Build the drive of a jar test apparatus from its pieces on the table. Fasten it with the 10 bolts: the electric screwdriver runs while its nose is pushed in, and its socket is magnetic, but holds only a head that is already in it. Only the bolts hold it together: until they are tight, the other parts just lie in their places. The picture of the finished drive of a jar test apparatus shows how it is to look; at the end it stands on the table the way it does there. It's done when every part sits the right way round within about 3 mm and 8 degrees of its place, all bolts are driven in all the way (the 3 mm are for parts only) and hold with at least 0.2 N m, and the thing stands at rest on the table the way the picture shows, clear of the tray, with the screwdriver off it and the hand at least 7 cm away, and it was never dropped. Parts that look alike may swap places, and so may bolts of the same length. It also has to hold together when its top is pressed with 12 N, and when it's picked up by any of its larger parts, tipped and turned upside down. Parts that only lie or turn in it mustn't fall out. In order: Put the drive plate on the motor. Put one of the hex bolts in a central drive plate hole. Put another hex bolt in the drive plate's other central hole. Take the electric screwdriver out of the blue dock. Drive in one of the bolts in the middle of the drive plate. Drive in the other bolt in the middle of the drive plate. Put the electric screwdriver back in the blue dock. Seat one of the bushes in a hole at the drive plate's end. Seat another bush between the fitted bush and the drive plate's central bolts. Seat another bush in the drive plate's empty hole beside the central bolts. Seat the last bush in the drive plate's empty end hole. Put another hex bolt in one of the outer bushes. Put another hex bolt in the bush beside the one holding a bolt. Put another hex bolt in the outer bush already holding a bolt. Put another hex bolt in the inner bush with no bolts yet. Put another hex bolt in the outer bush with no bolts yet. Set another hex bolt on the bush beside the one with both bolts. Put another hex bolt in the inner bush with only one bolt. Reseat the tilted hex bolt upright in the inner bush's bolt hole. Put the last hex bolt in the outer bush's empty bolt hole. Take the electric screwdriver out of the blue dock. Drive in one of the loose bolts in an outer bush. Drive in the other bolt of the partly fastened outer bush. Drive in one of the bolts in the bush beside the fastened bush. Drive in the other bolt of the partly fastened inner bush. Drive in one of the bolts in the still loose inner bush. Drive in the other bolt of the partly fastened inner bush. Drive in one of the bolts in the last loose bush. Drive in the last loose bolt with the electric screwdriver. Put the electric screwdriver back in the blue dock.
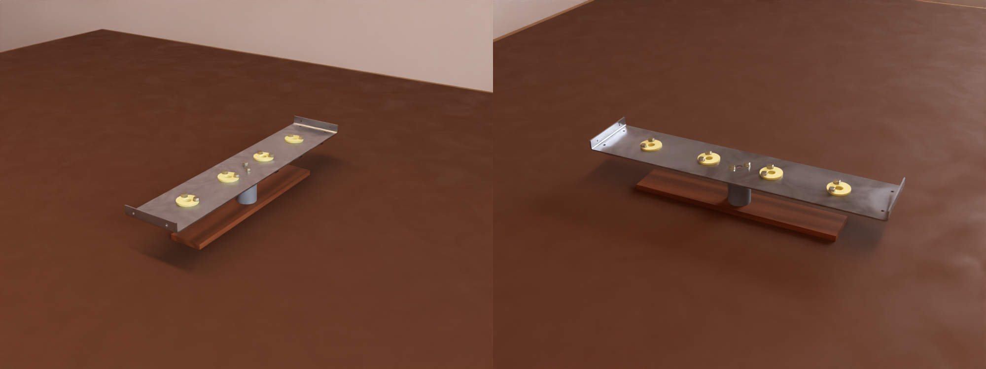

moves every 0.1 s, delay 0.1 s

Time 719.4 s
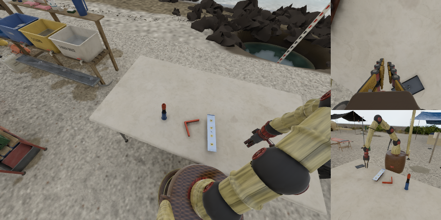C558 R652725319505600499589496546010e613561291

R525501477499482500500
R525501477499481500500
R525500477500481501500
R526500476500481501500
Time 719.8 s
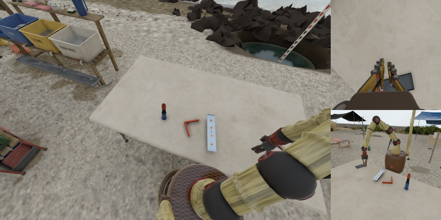C558 R663726309504600499573498568010e620563285

R527501476499481501500
R526503477499482501500
R524505477500482501500
R523507477500482501500
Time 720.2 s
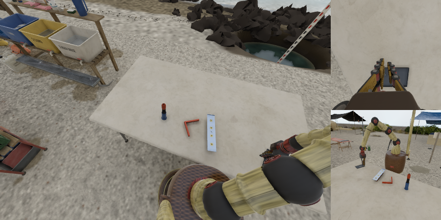C558 R675728300502600500552499586010e627566278

R519510480500485500500
R516513485500488500500
R508514491500493500500
R503512496
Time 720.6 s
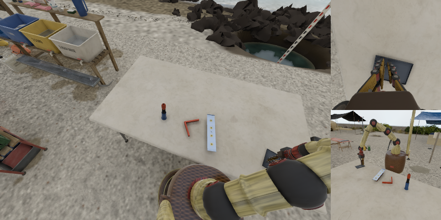C558 R684733292500600500531500595010e634572273

R499506499
hold
hold
R499498499
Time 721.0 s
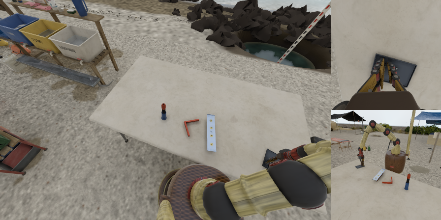C558 R685737291500600500529500596010e636575273

hold
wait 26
R499500499
R499502500500499500500
R499504500
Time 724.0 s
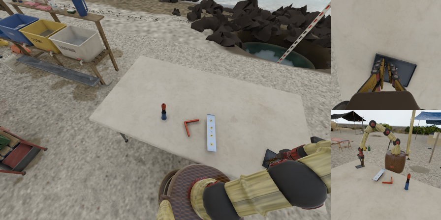C558 R685737291500600500529500596010e636575273

R499504500500499500500
R499503499
R499501499
R499500499500500499497
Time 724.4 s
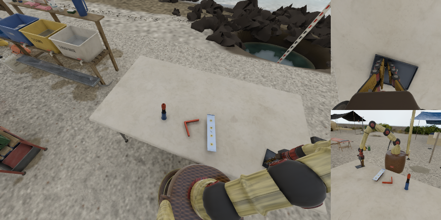C558 R685739291500600500528500596010e637577274

hold
R500500499500500500497
hold
hold
